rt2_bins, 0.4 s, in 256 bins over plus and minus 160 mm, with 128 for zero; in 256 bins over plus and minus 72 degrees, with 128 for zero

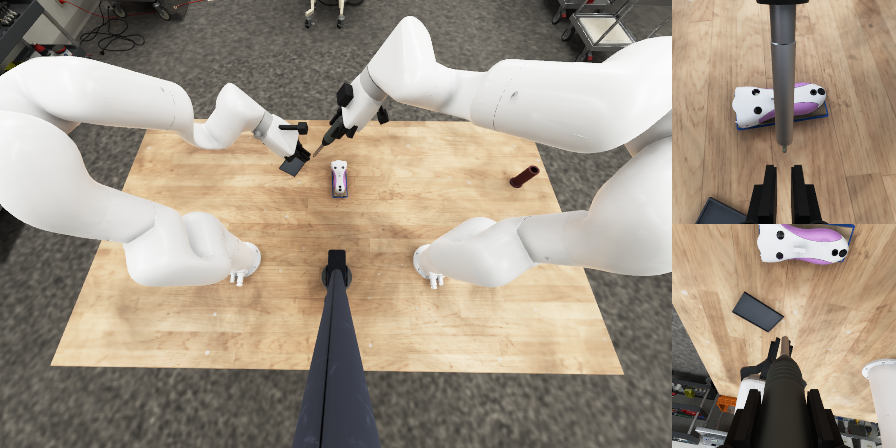R 381 0 295, 7 51 -86, -98 -11 -14, 32. L 395 123 153, -6 -63 -77, -99 11 -1, 10. Camera -104 1 782, 36 0 -93, 1 -100 0

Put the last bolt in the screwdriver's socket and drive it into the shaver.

0 108 124 118 104 131 128 198 140 100 112 115 131 116 226
